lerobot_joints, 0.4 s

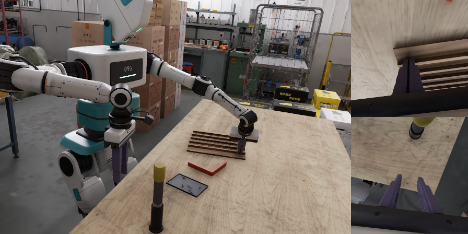R joints 120 64 -122 110 -80 81 22, 420 -331 177, 0 0 -100, 34 -94 0, 38. L joints 73 22 -87 40 60 -97 -46, 562 381 32, -20 47 -86, -92 -40 0, 2. Torso joints 349. Base. Camera 982 -924 678, -50 80 -35, 83 55 7
{"right_j1.pos": 119.8, "right_j2.pos": 64.1, "right_j3.pos": -122.2, "right_j4.pos": 110.1, "right_j5.pos": -79.8, "right_j6.pos": 81.3, "right_j7.pos": 21.6, "right_grip.pos": 30, "left_j1.pos": 73.4, "left_j2.pos": 21.5, "left_j3.pos": -87.2, "left_j4.pos": 40.0, "left_j5.pos": 60.3, "left_j6.pos": -97.3, "left_j7.pos": -46.3, "left_grip.pos": 1, "t1.pos": 348.9, "forward.pos": 0.0, "left.pos": 0.0, "turn_left.pos": 0.0}

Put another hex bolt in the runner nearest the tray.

{"right_j1.pos": 119.8, "right_j2.pos": 64.1, "right_j3.pos": -122.2, "right_j4.pos": 110.1, "right_j5.pos": -79.8, "right_j6.pos": 81.3, "right_j7.pos": 21.6, "right_grip.pos": 30, "left_j1.pos": 73.4, "left_j2.pos": 21.6, "left_j3.pos": -87.2, "left_j4.pos": 40.3, "left_j5.pos": 60.4, "left_j6.pos": -97.4, "left_j7.pos": -46.1, "left_grip.pos": 10, "t1.pos": 348.9, "forward.pos": 0.0, "left.pos": 0.0, "turn_left.pos": 0.0}
